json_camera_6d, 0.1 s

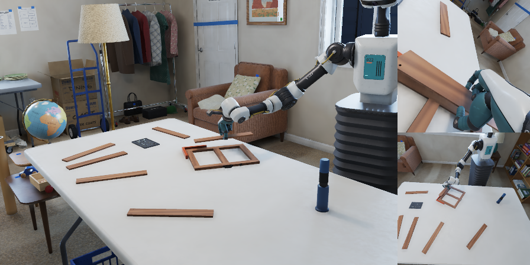R 129 33 2069, 5 96 29, -19 -28 94, 25, tips 17 20 107, 17 74 107, 6 45 63, -10 43 56, -22 42 51. Base. Camera 692, -4 -96 -29
{"arm": {"position": [0.129, 0.033, 2.069], "rotation": [-0.981, 0.103, -0.166, -0.188, -0.277, 0.942], "gripper": 0.025, "thumb": [0.017, 0.020, 0.107], "index": [0.017, 0.074, 0.107], "middle": [0.006, 0.045, 0.063], "ring": [-0.010, 0.043, 0.056], "little": [-0.022, 0.042, 0.051]}, "base": [0.000, 0.000, 0.000]}

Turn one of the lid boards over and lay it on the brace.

{"arm": {"position": [0.131, 0.031, 2.067], "rotation": [-0.981, 0.100, -0.167, -0.189, -0.278, 0.942], "gripper": 0.010, "thumb": [0.017, 0.030, 0.104], "index": [0.018, 0.065, 0.104], "middle": [0.006, 0.045, 0.063], "ring": [-0.010, 0.043, 0.056], "little": [-0.021, 0.041, 0.051]}, "base": [0.027, -0.026, 0.001]}
